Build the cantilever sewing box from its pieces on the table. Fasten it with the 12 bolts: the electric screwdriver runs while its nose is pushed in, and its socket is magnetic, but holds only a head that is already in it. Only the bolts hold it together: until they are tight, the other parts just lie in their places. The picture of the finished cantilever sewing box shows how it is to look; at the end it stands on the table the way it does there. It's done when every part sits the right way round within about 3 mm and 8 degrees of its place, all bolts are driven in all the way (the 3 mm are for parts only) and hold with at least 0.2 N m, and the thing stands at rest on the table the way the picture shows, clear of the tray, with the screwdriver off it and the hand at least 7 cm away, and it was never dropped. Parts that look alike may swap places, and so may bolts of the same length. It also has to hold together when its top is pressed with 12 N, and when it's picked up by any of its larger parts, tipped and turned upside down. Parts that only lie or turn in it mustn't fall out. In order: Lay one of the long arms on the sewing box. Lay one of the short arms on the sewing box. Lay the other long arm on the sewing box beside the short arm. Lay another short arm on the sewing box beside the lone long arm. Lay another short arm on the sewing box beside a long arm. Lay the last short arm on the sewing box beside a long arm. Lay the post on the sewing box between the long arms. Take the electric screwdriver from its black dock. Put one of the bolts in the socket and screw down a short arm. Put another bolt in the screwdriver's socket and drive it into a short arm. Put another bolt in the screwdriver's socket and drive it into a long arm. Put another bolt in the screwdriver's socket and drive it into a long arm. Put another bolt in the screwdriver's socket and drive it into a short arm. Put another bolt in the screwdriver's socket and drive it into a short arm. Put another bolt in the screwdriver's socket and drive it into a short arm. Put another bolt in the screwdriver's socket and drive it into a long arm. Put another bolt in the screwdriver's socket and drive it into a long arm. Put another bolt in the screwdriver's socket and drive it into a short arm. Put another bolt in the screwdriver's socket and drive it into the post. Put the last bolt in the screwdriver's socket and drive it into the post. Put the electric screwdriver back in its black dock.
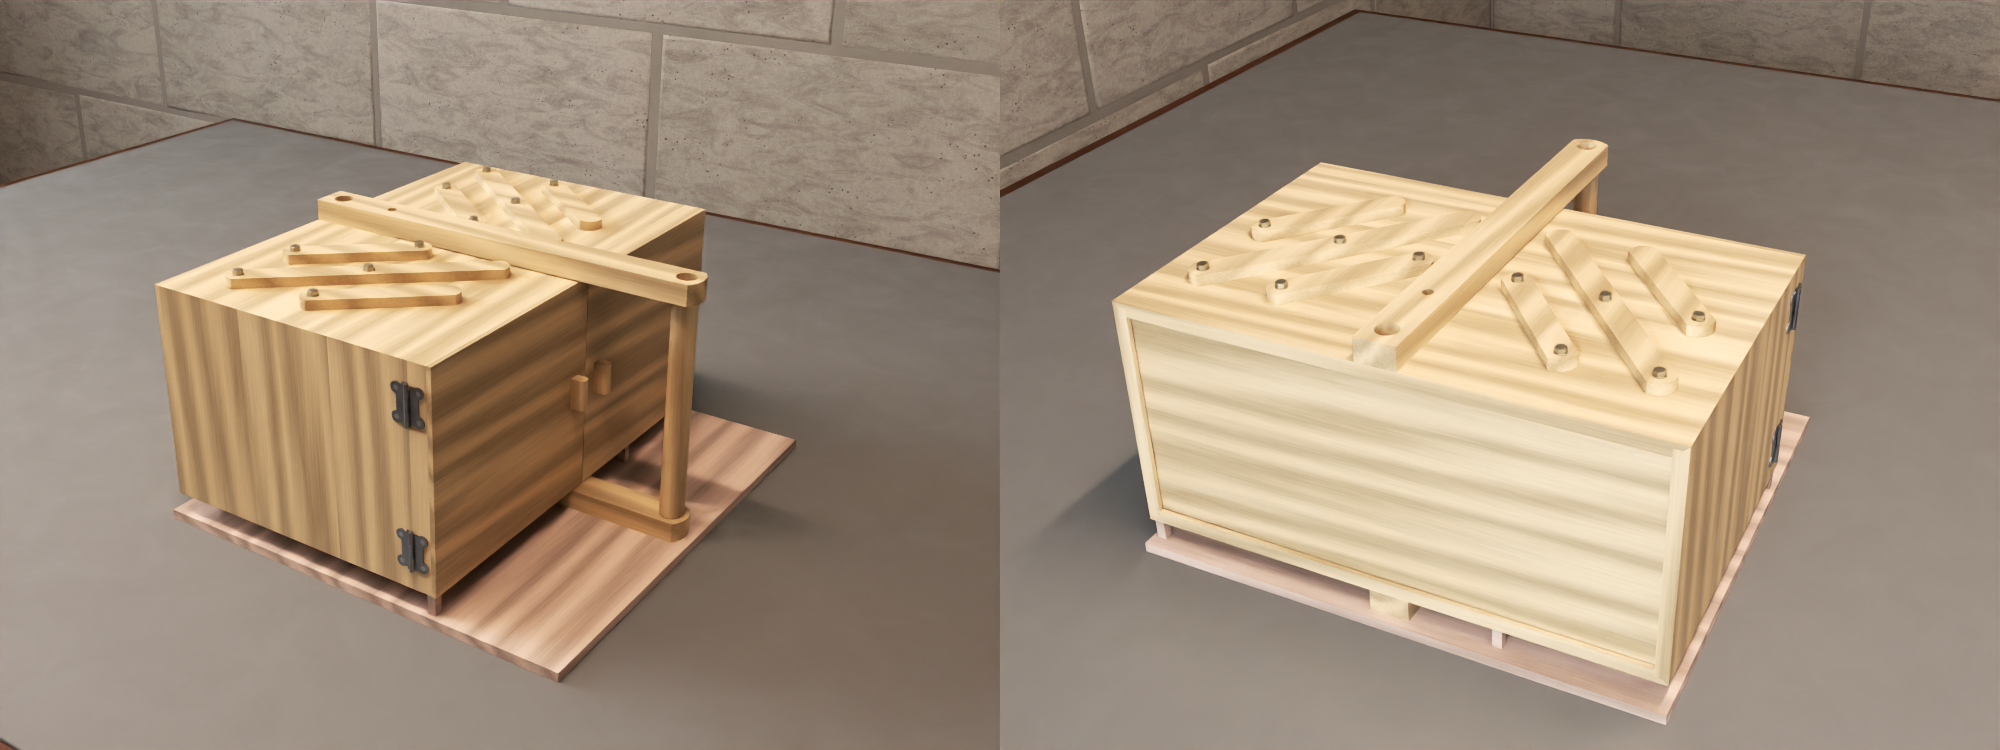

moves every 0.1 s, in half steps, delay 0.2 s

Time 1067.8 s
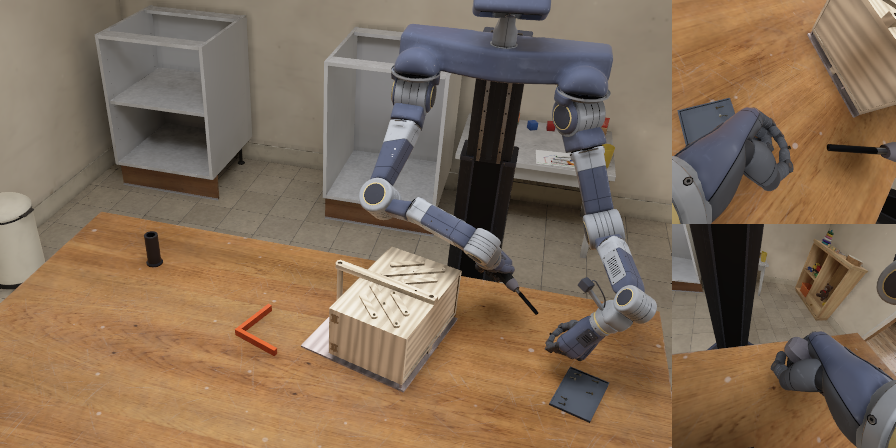C532 R606788634485596526581496559000t535564603i520538567m505537567r491533563l478531561e537734649 L637790582477565572569458560000t518462606i519449608m507455564r490458557l479459552e675745636

R512510481 L498506497468520528500
R506502487498500497500 L497506499474516522500
R501500495 L498506501481510516500
Rm501508493 L497502502489506509500
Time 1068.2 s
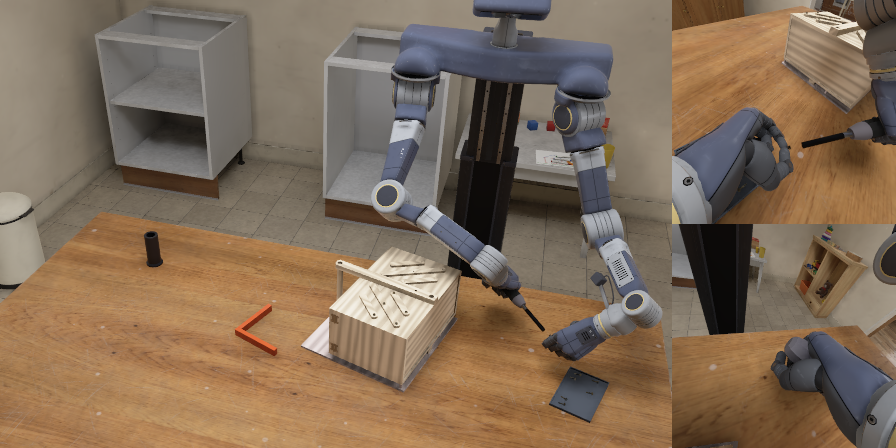C532 R609793628486596526581496559000t535564603i520538567m505537567r491533563l478531561e542733646 L636792580472575560585490552000t518462606i519449608m507455564r490458557l479459552e675746638

R501498502 L496500505494504506500
hold
Rr498510489 L499498505
Rm500507493 L499496505
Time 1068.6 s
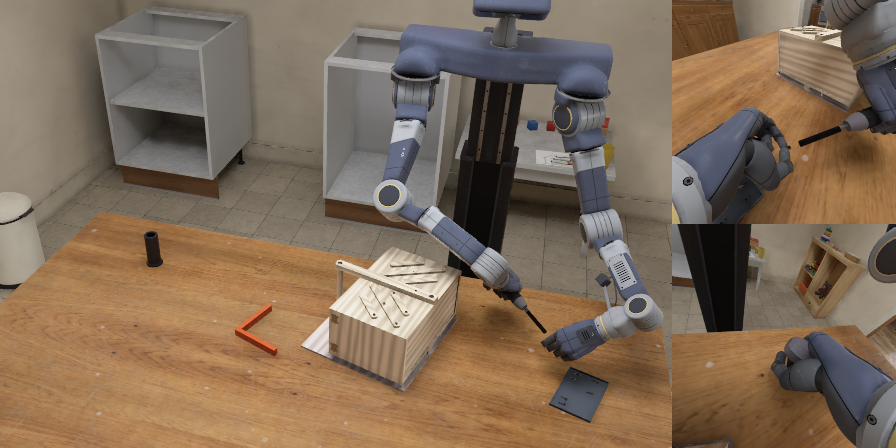C532 R609794628487596526581496559000t535564603i520538567m506537567r491533563l478531561e542733646 L636793580469578555587500549000t518462606i519449608m507455564r490458557l479459552e675747638

L497498506
hold
Rm499507492r499510490
hold
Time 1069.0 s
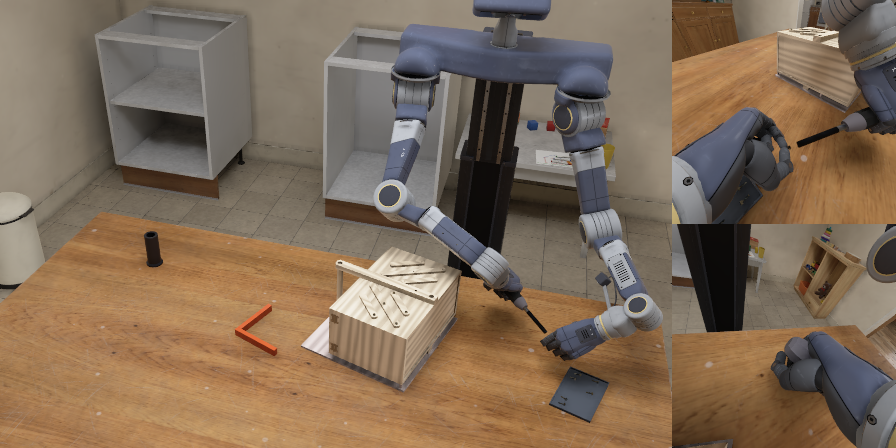C532 R609794628487596525581496559000t535564603i520538567m506537567r490533563l478531561e542733646 L636792581469578555587500549000t518462606i519449608m507455564r490458557l479459552e675747639

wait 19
Rm500508493
Lt501495497
hold
Ri501506491
hold
hold
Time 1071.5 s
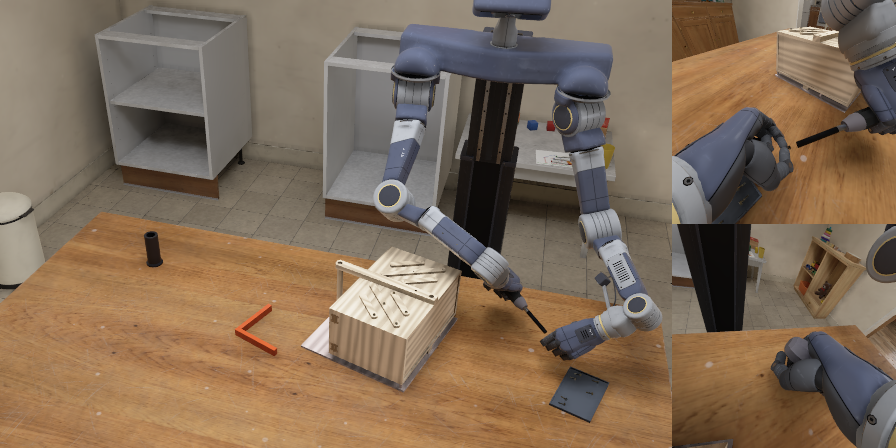C532 R609794628487596525581496559000t535564603i520538567m505537567r491533563l478531561e542733646 L636793581469578555587500549000t518462606i519449608m507455564r490458557l479459552e675747639

Rr499511491
Ri501507492 Li500503499
L498496504499502503500
Rl500511486 L498492508498506508500
Rm500507492 L497490511495508512500t500495497
Rr499510490 L496490509495508512500
L496494509498506508500
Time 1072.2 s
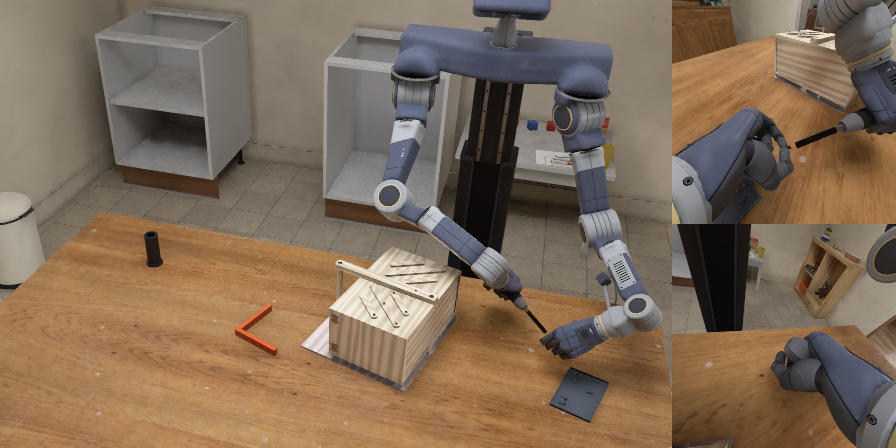C532 R609794628487596525581496559000t535564603i520538567m505537567r491533563l478531561e542733646 L635792581468577555588503547000t518462606i519449608m507455564r490458557l479459552e675747639

L498496508
L497498506
L496498505
L496500505
